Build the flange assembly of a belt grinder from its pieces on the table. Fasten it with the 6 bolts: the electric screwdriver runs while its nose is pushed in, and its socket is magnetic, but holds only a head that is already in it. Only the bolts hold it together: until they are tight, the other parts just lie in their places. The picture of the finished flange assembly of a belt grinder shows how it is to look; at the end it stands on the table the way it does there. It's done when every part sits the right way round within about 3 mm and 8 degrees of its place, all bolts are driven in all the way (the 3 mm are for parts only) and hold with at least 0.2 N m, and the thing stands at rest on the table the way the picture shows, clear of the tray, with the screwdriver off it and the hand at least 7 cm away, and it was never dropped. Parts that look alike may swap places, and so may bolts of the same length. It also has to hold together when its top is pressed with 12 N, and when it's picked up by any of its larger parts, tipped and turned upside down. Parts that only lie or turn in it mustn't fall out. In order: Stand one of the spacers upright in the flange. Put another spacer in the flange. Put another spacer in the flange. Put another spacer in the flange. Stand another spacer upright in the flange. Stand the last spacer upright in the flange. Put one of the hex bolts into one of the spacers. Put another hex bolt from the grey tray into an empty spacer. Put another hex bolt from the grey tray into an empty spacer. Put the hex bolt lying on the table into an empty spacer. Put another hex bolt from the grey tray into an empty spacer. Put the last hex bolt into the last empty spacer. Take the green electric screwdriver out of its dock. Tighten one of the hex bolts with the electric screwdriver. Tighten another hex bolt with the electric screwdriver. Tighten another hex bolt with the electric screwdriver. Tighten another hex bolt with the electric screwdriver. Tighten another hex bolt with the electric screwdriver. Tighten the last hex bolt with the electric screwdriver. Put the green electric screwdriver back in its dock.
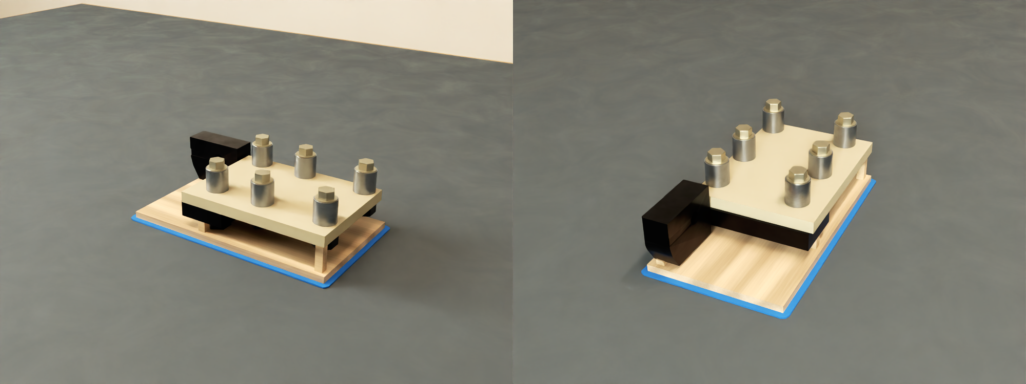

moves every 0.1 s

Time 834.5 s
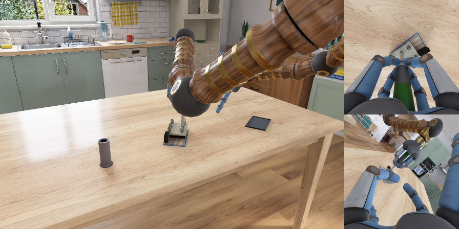C522 R556585550429501429429500571020t500481662i646500657m500520663r354500658e665552519 L512597507500600499501499400017t500520676i518500676m499483675r481502676e514554407

L501505498
L501506498
L501507498
L501508498
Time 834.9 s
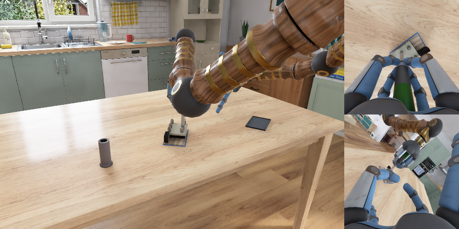C522 R556585550429501429429500571020t500481662i646500657m500520663r354500658e665552519 L512597507500600499500499400017t500520676i518500676m499483675r481502676e514554407

hold
hold
L500508498
hold
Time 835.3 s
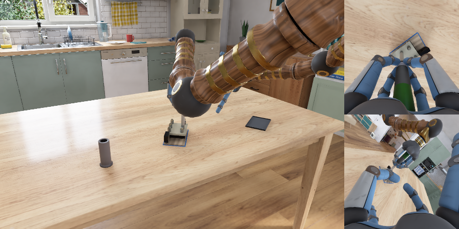C522 R556585550429501429429500571020t500481662i646500657m500520663r354500658e665552519 L512597507500600499500499400017t500520676i518500676m499483675r481502676e514554407

L501508497
L501508497
hold
hold
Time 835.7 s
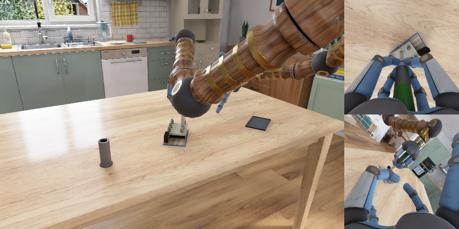C522 R556585550429501429429500571020t500481662i646500657m500520663r354500658e665552519 L512598507500600499500499400017t500520676i518500676m499483675r481502676e514554406

hold
hold
L501507498
Li478501486m502520487e517511503
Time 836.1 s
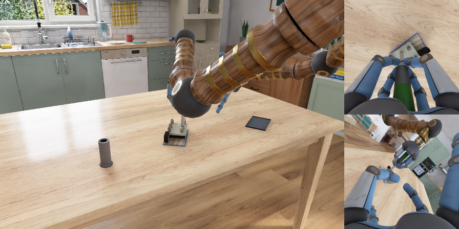C522 R557585550429501429429500571020t500481662i646500657m500520663r354500658e665552519 L512598507500600499501499400017t500520676i518500676m499483675r481502676e514554407

L501508498
hold
Lm501521486
L501509497
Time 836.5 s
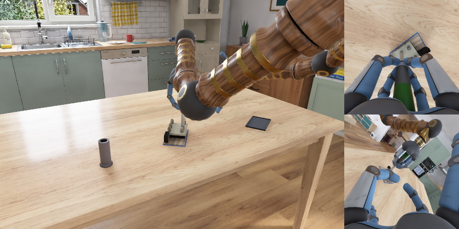C522 R557585550429501429429500571020t500481662i646500657m500520663r354500658e665552519 L512598507500600499501499400017t500520676i518500676m499483675r481502676e518557407

hold
hold
hold
hold
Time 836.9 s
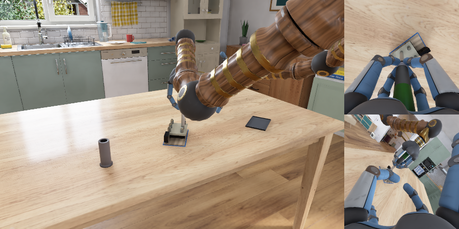C522 R557585550429501429429500571020t500481662i646500657m500520663r354500658e665552519 L512598507500600499501499400017t500520676i518500676m499483675r481502676e518557407

L501510498
hold
hold
hold
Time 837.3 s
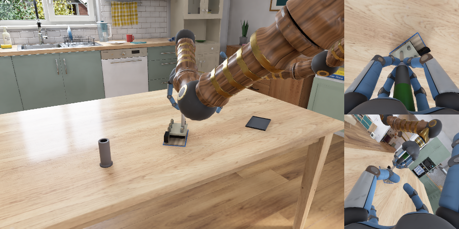C522 R557585550429501429429500571020t500481662i646500657m500520663r354500658e665552519 L512598507500600499501499400017t500520676i518500676m499483675r481502676e518557407

hold
hold
hold
Le513508501
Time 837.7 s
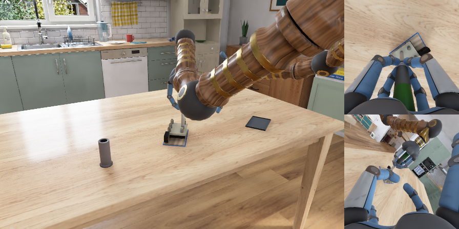C522 R557585550429501429429500571020t500481662i646500657m500520663r354500658e665552519 L512598507500600499501499400017t500520676i518500676m499483675r481502676e518557407

L501509497
hold
L501502497
L501494497
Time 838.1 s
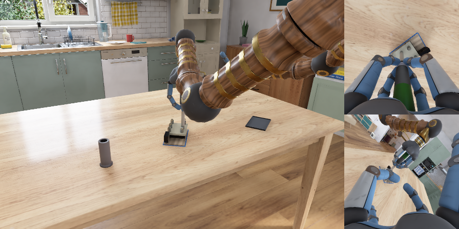C522 R556585550429501429429500571020t500481662i646500657m500520663r354500658e665552519 L512598507500600499501499400017t500520676i518500676m499483675r481502676e521558408

L501488498
L501485499
L502483506
L504488516
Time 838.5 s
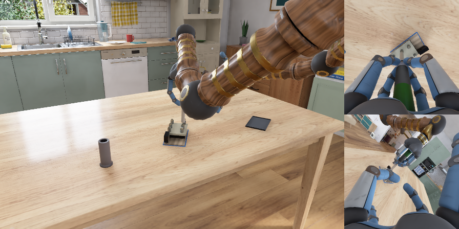C522 R556584550429501429429500571020t500481662i646500657m500520663r354500658e665552519 L513592508499600499500499400018t500520676i518500676m499483675r481502676e520556410

L505494523
L504497524
L503501517
L502505508
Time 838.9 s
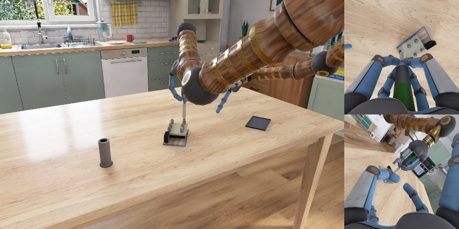C522 R556585551429501429429500571020t500481662i646500657m500520663r354500658e665552519 L514592518500600498500498400018t500520676i518500676m499483675r481502676e522549418

hold
L500500499
hold
hold
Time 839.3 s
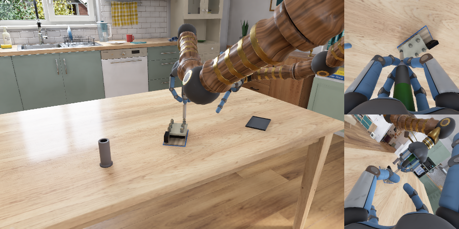C522 R556585550429501429429500571020t500481662i646500657m500520663r354500658e665552519 L514593519499600498500498400018t500520676i518500676m499483675r481502676e522549419

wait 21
Li478500485
hold
hold
Lr522499486
hold
hold
hold
hold
hold
hold
hold
hold
hold
hold
hold
L500499498
L500501498
L500504498i478501485
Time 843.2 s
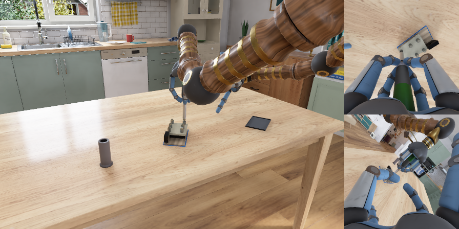C522 R556585550429501429429500571020t500481662i646500657m500520663r354500658e665552519 L514594519499600498500498400018t500520676i518500676m499483675r481502676e522549418

L500506498
L500509498
L500508498
hold
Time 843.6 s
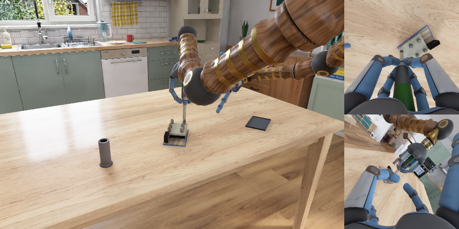C522 R557585550429501429429500571020t500481662i646500657m500520663r354500658e665552519 L514595519499600499500499400017t500520676i518500676m499483675r481502676e522550418

hold
L500504499
L501504498
L501505498
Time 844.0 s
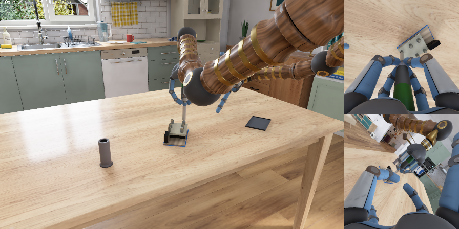C522 R556585550429501429429500571020t500481662i646500657m500520663r354500658e665552519 L514596519499600499501499400017t500520676i518500676m499483675r481502676e522550418

L500505497
L500505497
hold
L500505498
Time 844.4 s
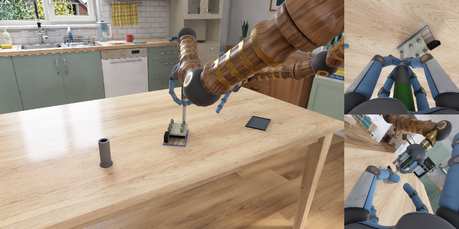C522 R556585550429501429429500571020t500481662i646500657m500520663r354500658e665552519 L514596519499600499500499400017t500520676i518500676m499483675r481502676e522550418

hold
hold
Le512506503
L500505498
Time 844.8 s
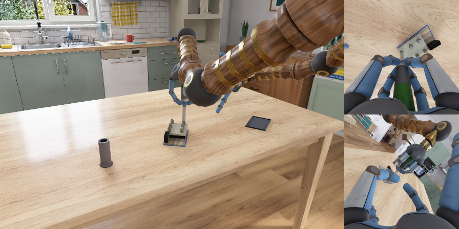C522 R556585550429501429429500571020t500481662i646500657m500520663r354500658e665552519 L514597519500600499500499400017t500520676i518500676m499483675r481502676e524551418

L501506498
L501506498i478500486
L501507497
L500508497
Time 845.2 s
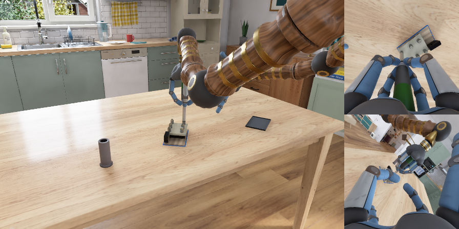C522 R556585550429501429429500571020t500481662i646500657m500520663r354500658e665552519 L514597519499600499501499400017t500520676i518500676m499483675r481502676e525552418

L500508498
hold
L501508498
hold
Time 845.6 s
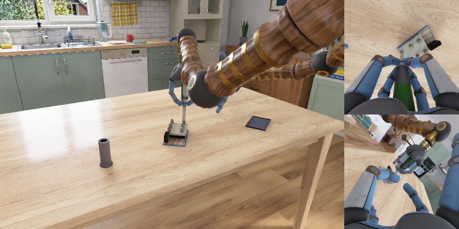C522 R557585550429501429429500571020t500481662i646500657m500520663r354500658e665552519 L514597519499600499501499400017t500520676i518500676m499483675r481502676e525552419

hold
hold
hold
Le507504501
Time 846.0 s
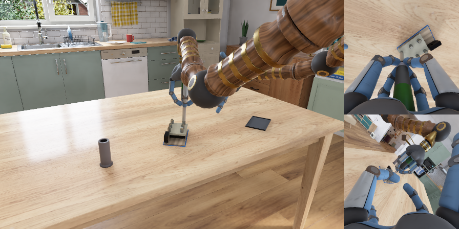C522 R556585550429501429429500571020t500481662i646500657m500520663r354500658e665552519 L514598519499600499501499400017t500520676i518500676m499483675r481502676e525552419

L500507497
L501508498
hold
Lr522498486
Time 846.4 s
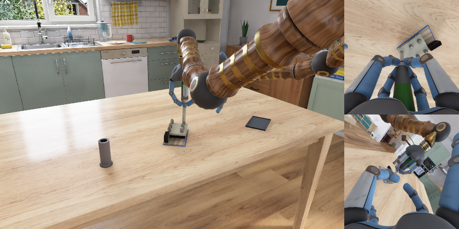C522 R557584550429501429429500571020t500481662i646500657m500520663r354500658e665552519 L514598519499600499501499400017t500520676i518499676m498483675r481502676e527553419

L500508497
L500509497
hold
L501509498
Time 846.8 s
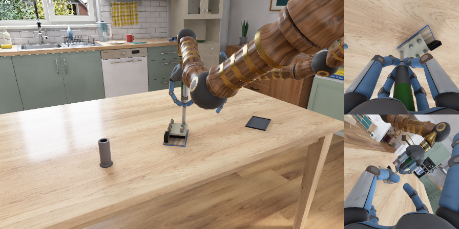C522 R557585550429501429429500571020t500481662i646500657m500520663r354500658e665552519 L514598519500600499501499400017t500520676i518500676m499483675r481502676e527553419

hold
hold
hold
hold
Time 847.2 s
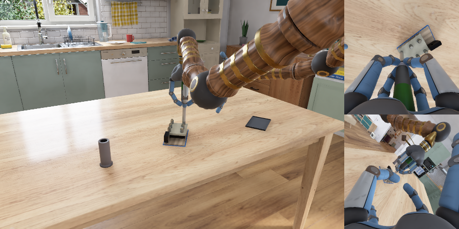C522 R556585550429501429429500571020t500481662i646500657m500520663r354500658e665552519 L514598519499600499501499400017t500520676i518500676m499483675r481502676e527553419

hold
hold
hold
Le509504501
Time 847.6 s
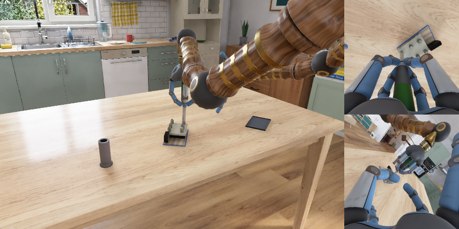C522 R556585550429501429429500571020t500481662i646500657m500520663r354500658e665552519 L514598519499600499500499400017t500520676i518500676m499483675r481502676e527553419

hold
hold
hold
hold
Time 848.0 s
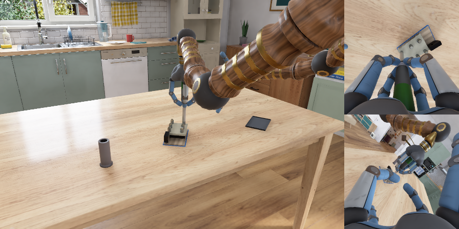C522 R557585550429501429429500571020t500481662i646500657m500520663r354500658e665552519 L514598519500600499501499400017t500520676i518500676m499483675r481502676e529554419

L501504497
L500496497
L500490498
L501487498
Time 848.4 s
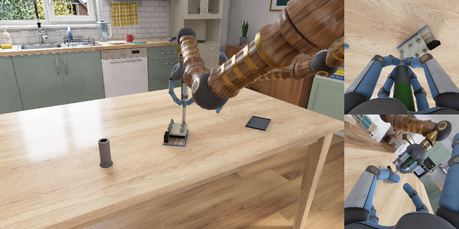C522 R556585551429501429429500571020t500481662i646500657m500520663r354500658e665552519 L514596519500600498500498400018t500520676i518499676m499483675r481502676e528553419

L499480496
L495476493
L488482487
L481491480e481499487
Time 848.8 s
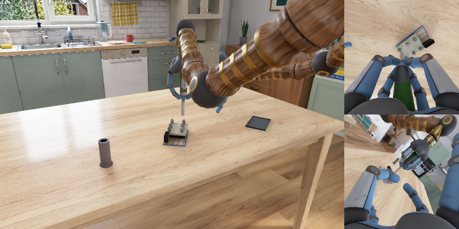C522 R557584550429501429429500571020t500481662i646500657m500520663r354500658e666552519 L512588516499600499500499400018t500520676i518500676m499483675r481502676e526553419

L473497472e469499477
L466497467e463497471
L462496464500500499500e463496469
L461495462e465495468
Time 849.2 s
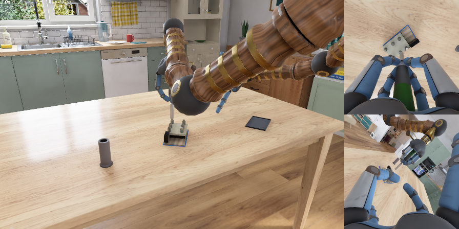C522 R556585550429501429429500571020t500481662i646500657m500520663r354500658e666552519 L498587503499600499500499400018t500520676i518500676m499483675r481502676e512553406

L461494462e468494468
L462494462e471494469
L462494463e474494470
L462494464e477493471
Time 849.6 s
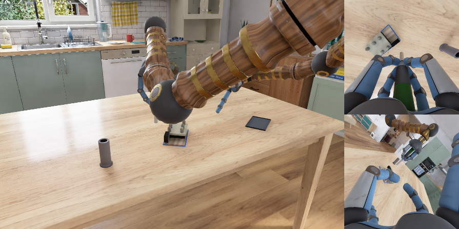C522 R556585550429501429429500571020t500481662i646500657m500520663r354500658e666553519 L482585487499600500500500400018t500520676i518500676m499483675r481502676e500552391

L462495464e475489469
L462496463500500499500e470483465
L462495463e467476462
L462494462e468471461
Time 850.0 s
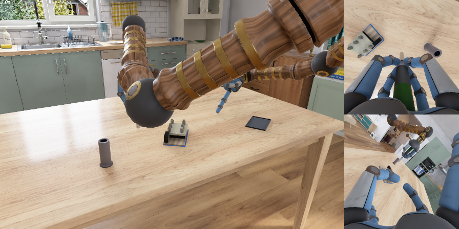C522 R556585550429501429429500571020t500481662i646500657m500520663r354500658e666552519 L465584472500600500500500400017t500520676i518500676m499483675r481502676e488546375

L462494463i478500485e469467461
L462494463e471464462
L462495464e474462464
L464497466e482470469
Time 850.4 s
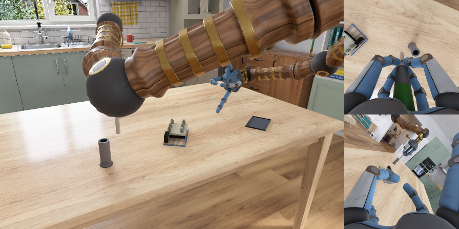C522 R556585550429501429429500571020t500481662i646500657m500520663r354500658e665552519 L449583456500600499500499400017t500520676i518500676m499483675r481502676e475532357

L472504472
L482512481
L491521489
L496526494e505509498
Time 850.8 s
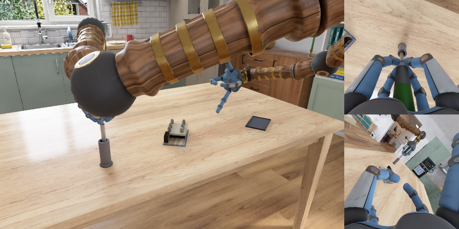C522 R556584550429501429429500571020t500481662i646500657m500520663r354500658e665552519 L439588447501600500500500400017t500520676i518500676m499483675r481502676e474531349

L499527497
L500525498
L502521499
L502513500
